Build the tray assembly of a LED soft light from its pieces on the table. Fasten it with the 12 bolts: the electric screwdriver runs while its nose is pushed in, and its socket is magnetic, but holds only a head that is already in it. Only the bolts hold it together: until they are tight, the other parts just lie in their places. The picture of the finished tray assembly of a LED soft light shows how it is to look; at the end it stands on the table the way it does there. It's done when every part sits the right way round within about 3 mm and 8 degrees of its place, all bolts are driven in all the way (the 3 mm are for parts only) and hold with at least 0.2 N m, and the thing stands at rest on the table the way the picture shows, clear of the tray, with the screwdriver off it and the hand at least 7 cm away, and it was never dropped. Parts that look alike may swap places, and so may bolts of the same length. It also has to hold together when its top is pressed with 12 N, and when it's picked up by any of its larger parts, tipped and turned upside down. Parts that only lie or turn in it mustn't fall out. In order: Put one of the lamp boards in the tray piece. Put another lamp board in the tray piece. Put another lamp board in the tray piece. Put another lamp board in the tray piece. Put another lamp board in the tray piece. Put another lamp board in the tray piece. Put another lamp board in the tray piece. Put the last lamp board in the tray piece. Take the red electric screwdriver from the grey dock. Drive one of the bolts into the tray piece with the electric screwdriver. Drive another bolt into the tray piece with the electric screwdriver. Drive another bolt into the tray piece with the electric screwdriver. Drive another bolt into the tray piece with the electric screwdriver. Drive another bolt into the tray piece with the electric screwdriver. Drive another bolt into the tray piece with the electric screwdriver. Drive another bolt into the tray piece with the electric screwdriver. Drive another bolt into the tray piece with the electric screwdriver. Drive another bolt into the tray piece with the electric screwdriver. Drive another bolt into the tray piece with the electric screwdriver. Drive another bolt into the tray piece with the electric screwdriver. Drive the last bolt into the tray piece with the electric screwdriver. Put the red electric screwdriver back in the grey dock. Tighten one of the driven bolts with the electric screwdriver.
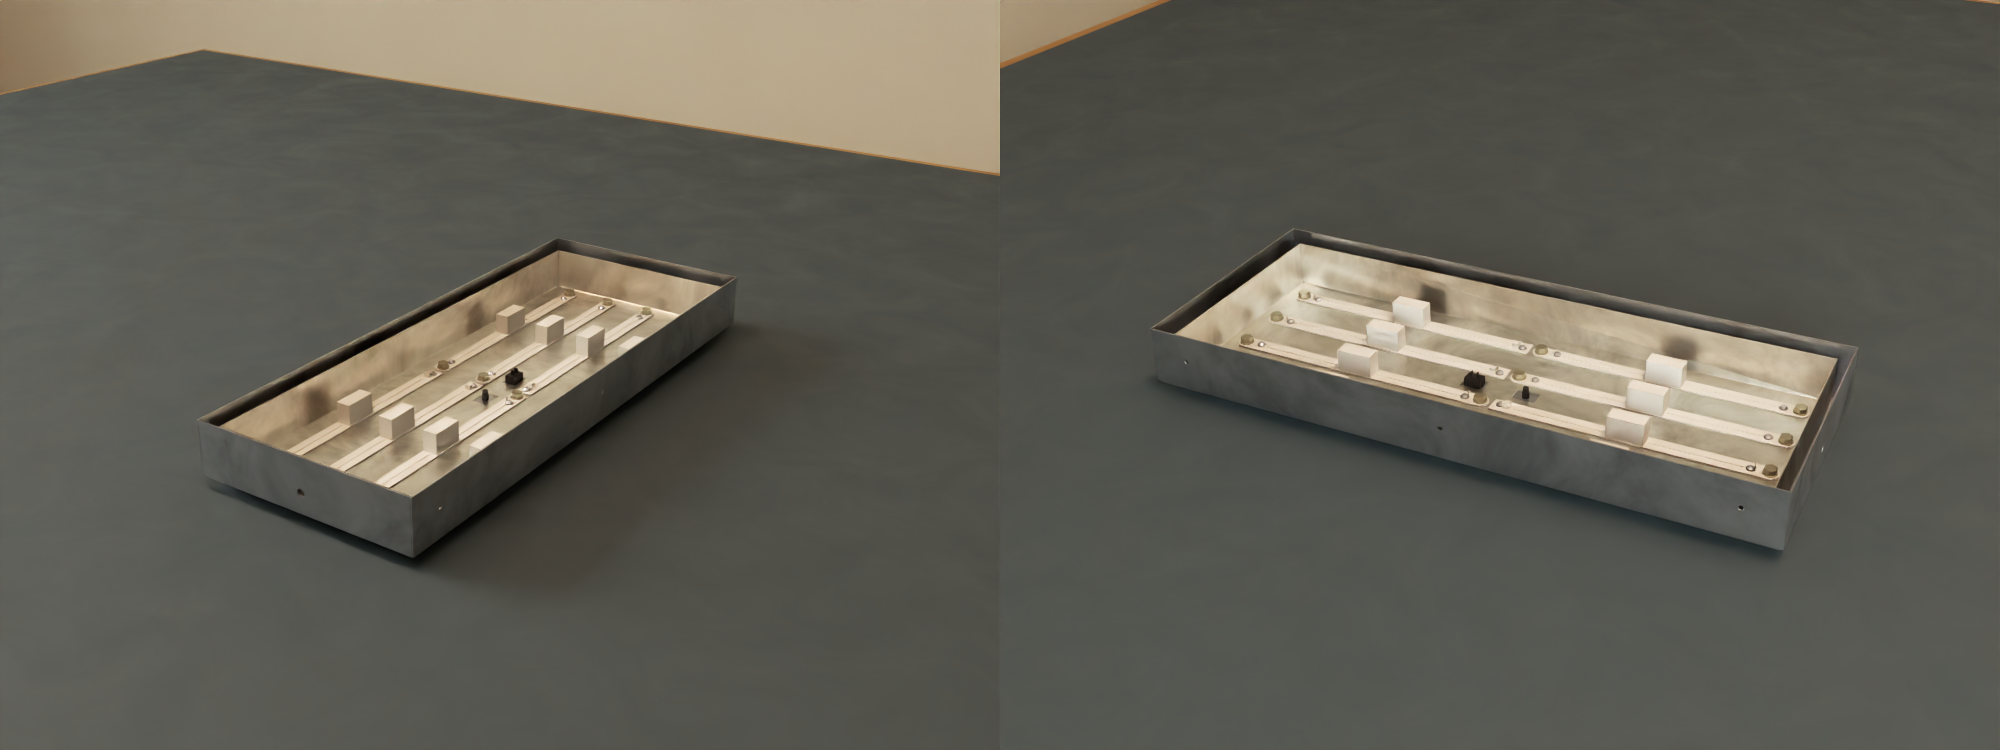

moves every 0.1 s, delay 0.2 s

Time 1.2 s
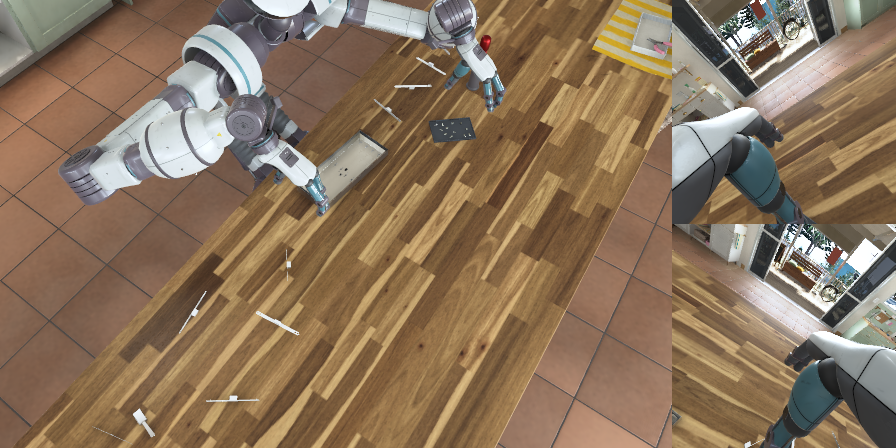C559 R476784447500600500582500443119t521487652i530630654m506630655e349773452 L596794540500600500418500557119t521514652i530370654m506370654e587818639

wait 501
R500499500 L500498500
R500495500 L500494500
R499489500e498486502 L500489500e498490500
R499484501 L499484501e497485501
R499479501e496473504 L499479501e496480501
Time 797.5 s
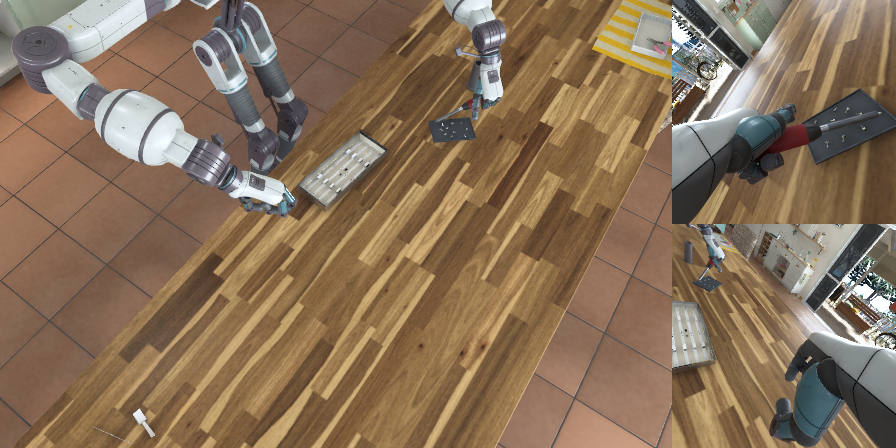C559 R456798440500600500600500492017t525532633i526585635m509555593e334720493 L627855585509599514475489596000t583382598i532460586m507460575e571772703

hold
hold
hold
hold
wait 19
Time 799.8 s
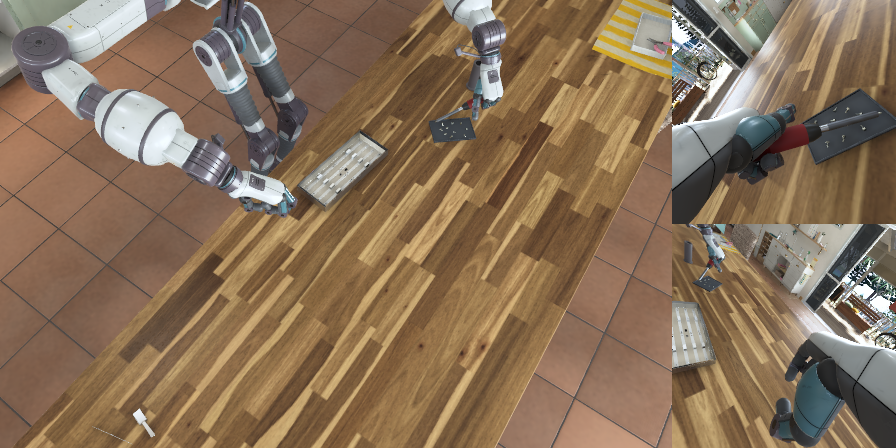C559 R456798440500600500600500492017t525532633i526585635m509555593e334720493 L627855585509599514475489596000t583382598i532460586m507460575e571772703

hold
hold
hold
hold
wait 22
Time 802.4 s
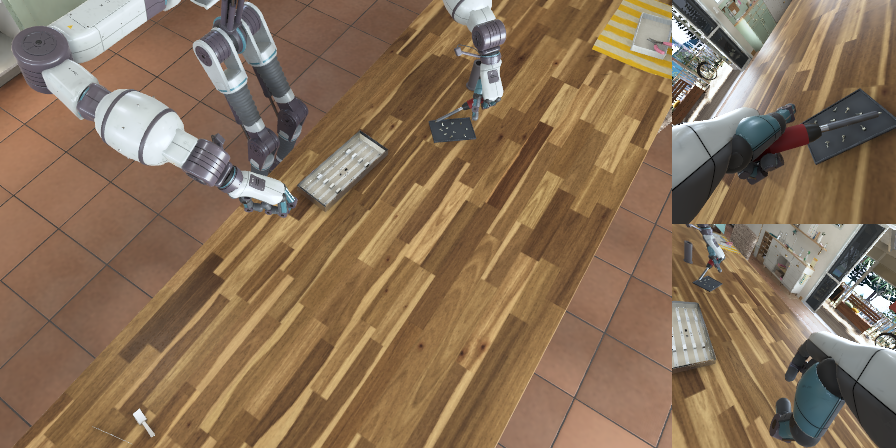C559 R456798440500600500600500492017t525532633i526585635m509555593e334720493 L627855585509599514475489596000t583382598i532460586m507460575e571772703

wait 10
L499496500
L498490499
L492480492500500500500
L482472481501501499500e505489494
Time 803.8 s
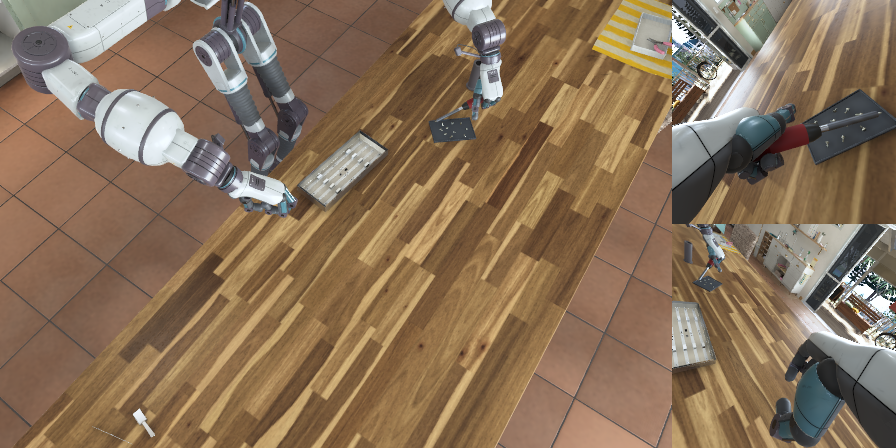C559 R457798440500600500600500492017t525532633i526585635m509555593e334720493 L626854585509599514475489596000t583382598i532460586m507460575e571772703

L472469470502503497500
L467471463503505495500
L464475459505507493500
L464474457505508491500
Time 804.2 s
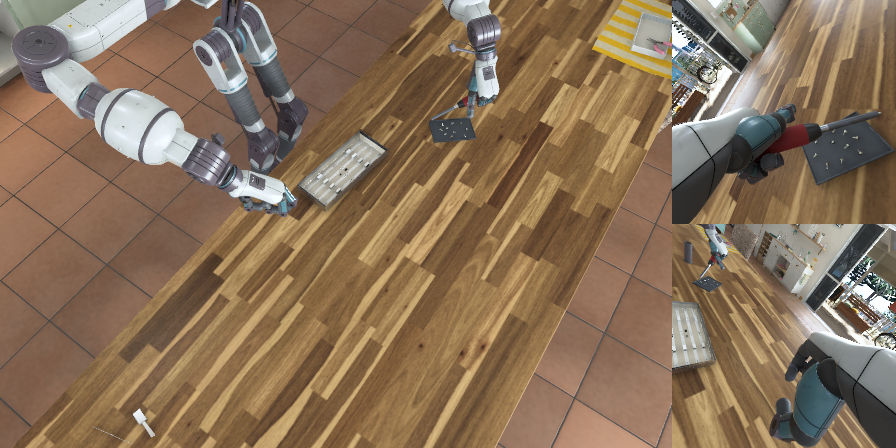C559 R456797441500600500600500492017t525532633i526585635m509555593e333719493 L619843577513598515477488597000t583382598i532460586m507460575e573768701

L463474457505508490500e507494464
L461477459505509489500
L459478459504509488500
L458480460503509488500e502496460
